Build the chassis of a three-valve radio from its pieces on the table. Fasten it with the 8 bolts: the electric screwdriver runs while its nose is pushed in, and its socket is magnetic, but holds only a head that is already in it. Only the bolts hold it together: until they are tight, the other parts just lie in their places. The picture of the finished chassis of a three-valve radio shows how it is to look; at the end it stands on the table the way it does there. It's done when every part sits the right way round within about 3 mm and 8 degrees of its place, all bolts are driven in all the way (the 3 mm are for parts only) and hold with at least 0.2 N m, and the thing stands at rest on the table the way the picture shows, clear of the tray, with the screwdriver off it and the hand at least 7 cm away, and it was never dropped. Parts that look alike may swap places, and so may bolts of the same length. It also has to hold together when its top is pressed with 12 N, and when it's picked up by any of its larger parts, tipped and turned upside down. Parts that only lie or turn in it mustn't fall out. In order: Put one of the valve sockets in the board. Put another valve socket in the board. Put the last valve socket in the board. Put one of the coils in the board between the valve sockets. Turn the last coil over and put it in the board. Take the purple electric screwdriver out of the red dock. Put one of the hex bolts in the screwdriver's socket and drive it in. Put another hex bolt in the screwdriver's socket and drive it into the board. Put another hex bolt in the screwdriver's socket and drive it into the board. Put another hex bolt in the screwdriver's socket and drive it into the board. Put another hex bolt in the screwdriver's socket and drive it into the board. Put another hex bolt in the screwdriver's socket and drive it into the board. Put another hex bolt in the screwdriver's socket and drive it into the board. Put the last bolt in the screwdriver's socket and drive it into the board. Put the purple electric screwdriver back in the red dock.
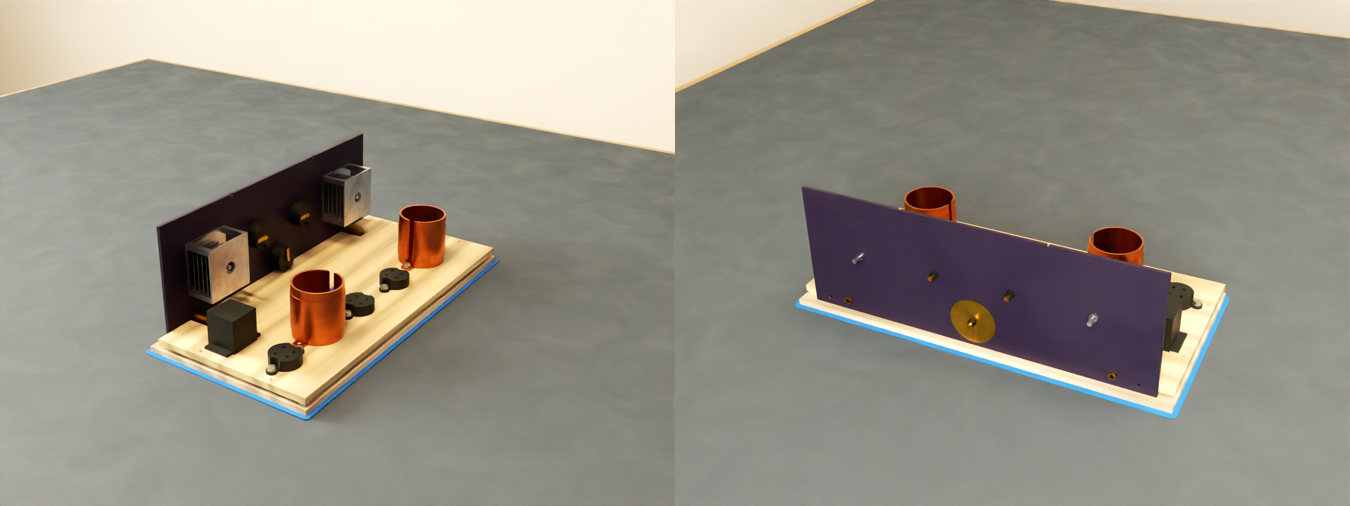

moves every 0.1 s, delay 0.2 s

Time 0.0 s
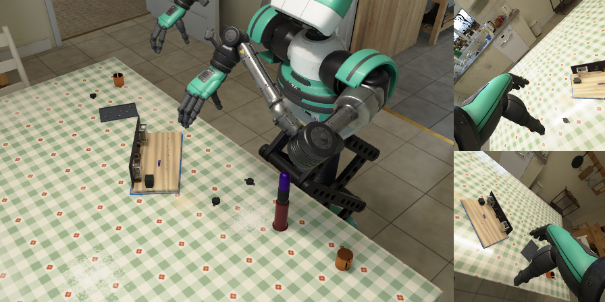C539 R453682626500600500417500444096t515488623i521606624m504606625r487607622l472604602e545632684 L484673510500600500583500556096t515512623i521394624m504394625r487393622l472396602e554670470

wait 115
Li499500500m500513500r500505501
Li497500500m500539491r500528499l501515506
Li495500500m501556468r501560477l505546502
Li495500500m502547454r502559452l507563478
Lm502523460r504534448l506548454
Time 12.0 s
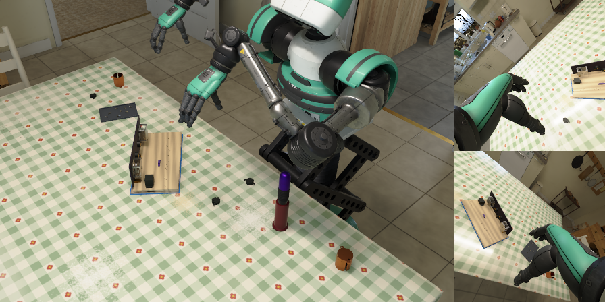C539 R453682626500600500417500444096t515488623i521606624m504606625r487607622l472604602e545632684 L484673510500600500583500556083t515512623i518395624m504433615r486426619l473414609e554670470

Lm501506479r502508467l504520458
Lm501501492l501501479
Ll500499493
L500501500t500498501i500508502m500500499r500500499l500499497
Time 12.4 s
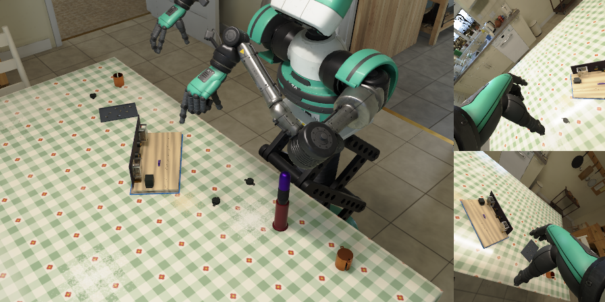C539 R453682626500600500417500444096t515488623i521606624m504606625r487607622l472604602e545632684 L484673510500600500583500556072t515512623i515395624m506456575r490460567l478462563e554670470

L502509500500497500500t500493502i500513502r500500499e504500497
L504519500500494500500t500488501i500516497e508498493
L507532500500490500500t500487501i500512494e512496490
L510542499500486500500t500490500i500511487e513494489
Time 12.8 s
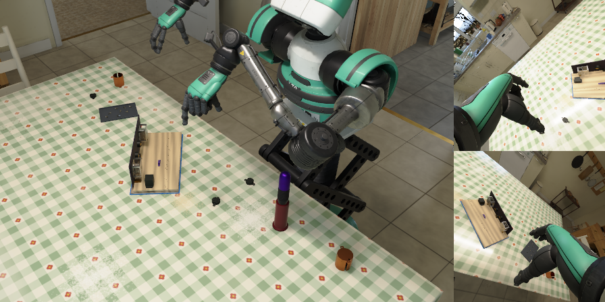C539 R453682626500600500417500444096t515488623i521606624m504606625r487607622l472604602e545632684 L485679510500600500580500561056t515504625i515411624m506456574r490460566l478461560e555670469

L513541498500480500500i501509485e510491492
L516536498500476500500t500499497i500504492e504491497
L516533498500476500500t500495493i500502495e501491499
L514536498500479500500t501490485i500501498e499493500
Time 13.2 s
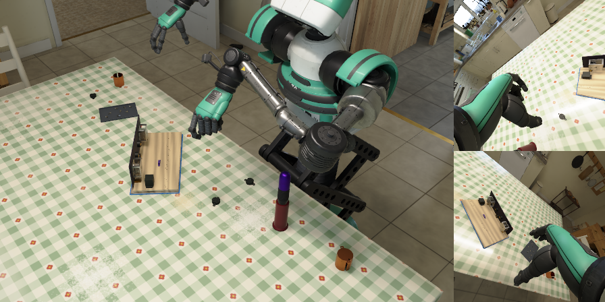C539 R453682626500600500417500444096t515488623i521606624m504606625r487607622l472604602e545632684 L490694509500600500562501578043t515496624i516421609m506456574r490460566l478461560e559667466

L510542499500484500500t501488489i500502499e500492500
L508548499500489499500t501486500i502510497m500500498r500500498l501500498e499491501
L507551499500491499500t501481501i503518493m500500497r500500497l501500497e497490502
L506554499501492500500t501478496i503519492m500500497r500500497e493494504
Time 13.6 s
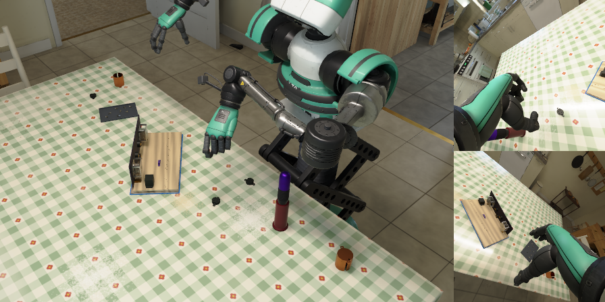C539 R453681626500600500417500444096t515488623i521606624m504606625r487607622l472604602e545632684 L495711509500600499541501591028t516483613i516424608m506456574r490460566l478461560e559663466

L505552499501492500500t499507491i498491502m500500502r500500502l500500501e492504506
R500499500 L504549498500492500500m500500502r500500502
L503539499500495500500m500500502
L503531500500498500500m500500501r500500501
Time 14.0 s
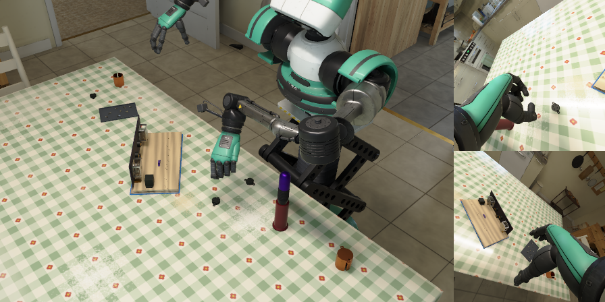C539 R453681626500600500417500444096t515488623i521606624m504606625r487607622l472604602e545632684 L497733508500600500530500595021t516478609i517428606m506456573r490460565l479461559e556665468

L501516501
hold
L500500500
hold
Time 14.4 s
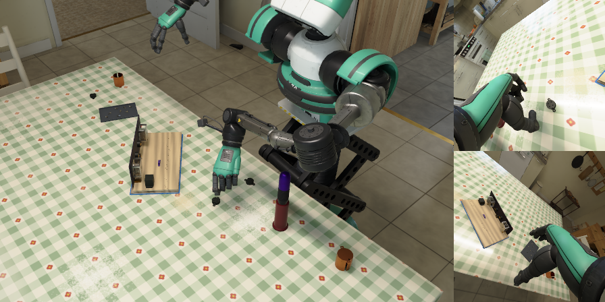C539 R453682626500600500417500444096t515488623i521606624m504606625r487607622l472604602e545632684 L498742508500600500528500596030t515484607i516422607m506456574r490460566l479461559e555670469

hold
hold
hold
L500499500500499500500
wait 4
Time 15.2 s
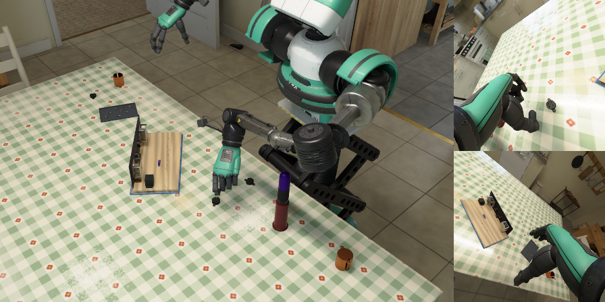C539 R453682626500600500417500444096t515488623i521606624m504606625r487607622l472604602e545632684 L498742508500600500527500596030t515484607i516422607m506456574r490460566l479461559e555670469

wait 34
L500502501500497500500t501496499i501505500e496499503
L498506502500491500500
L496511503500484500500
L495515504500477500500t500497500
L495517505500473500500t501492498i501506498m500500497r500500498l500500498
L495517505500472500500t501488497i501511496r500500497l501500497e485519521
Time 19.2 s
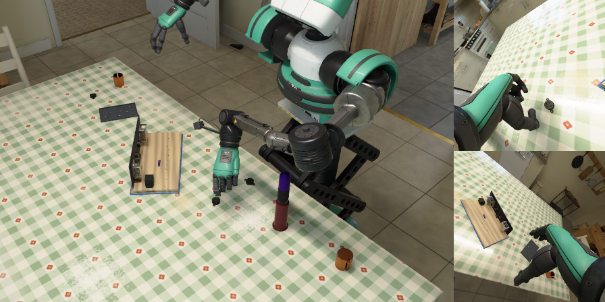C539 R453682626500600500417500444096t515488623i521606624m504606625r487607622l472604602e545633684 L497745509500600500511500599024t516481606i517427607m506456574r490460566l479461559e551674473

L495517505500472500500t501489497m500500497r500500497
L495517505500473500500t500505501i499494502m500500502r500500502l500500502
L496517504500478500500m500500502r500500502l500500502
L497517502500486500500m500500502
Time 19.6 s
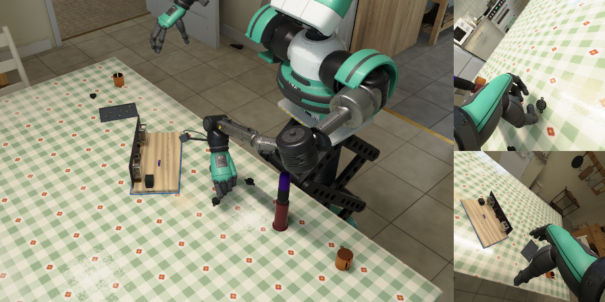C539 R453682626500600500417500444096t515488623i521606624m504606625r487607622l472604602e545632684 L494752511500600500471500596008t517469604i518437604m506456571r490460563l479461557e545683482

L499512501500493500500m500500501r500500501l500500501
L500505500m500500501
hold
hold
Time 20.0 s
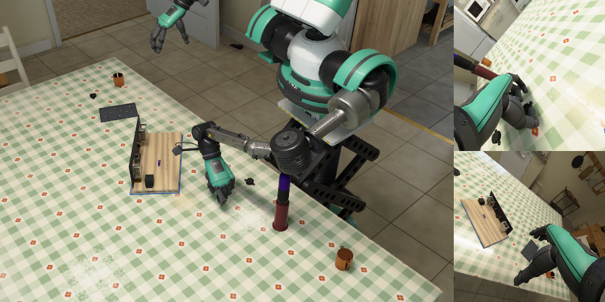C539 R453682626500600500417500444096t515488623i521606624m504606625r487607622l472604602e545632684 L493758512501600500453501588022t517479606i517427607m506457574r490460566l479461559e544687485

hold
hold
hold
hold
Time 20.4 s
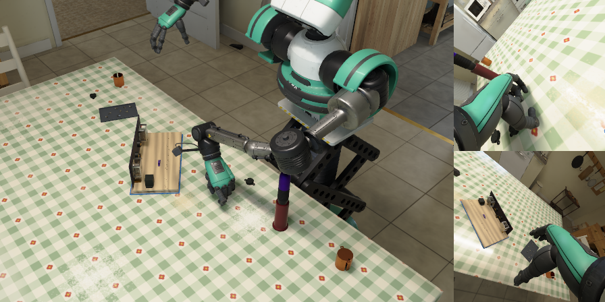C539 R453682626500600500417500444096t515488623i521606624m504606625r487607622l472604602e545632684 L493758512500600500454500589022t517479606i517427607m506456574r490460566l478461560e544687485

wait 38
L500494500
L500487500
L500477500e499486495
L500470500e496476494
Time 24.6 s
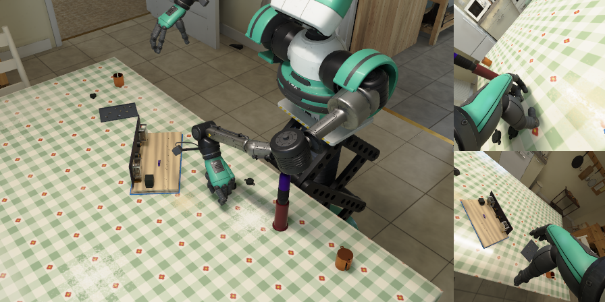C539 R453682626500600500417500444096t515488623i521606624m504606625r487607622l472604602e545632684 L493756512500600500454500589022t517479606i517427607m506456574r490460566l478461560e544686484

L500470499e495471495
L500477500e496473497
L500485500
hold
